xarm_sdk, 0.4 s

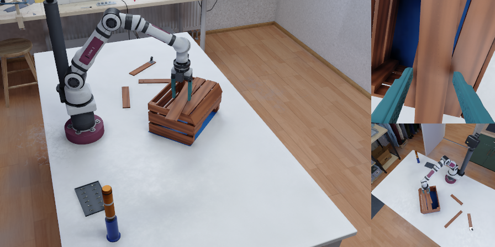R 414 -127 188, 1 2 -100, 80 -60 0, 57. Camera -82 -1475 1144, 28 74 -61, 94 -35 2
arm.set_servo_cartesian([413.7, -127.2, 188.3, -179.9, -1.2, 52.8])
arm.set_gripper_position(610)

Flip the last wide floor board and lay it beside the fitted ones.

arm.set_servo_cartesian([408.8, -134.2, 201.3, -180.2, -16.1, 52.9])
arm.set_gripper_position(718)
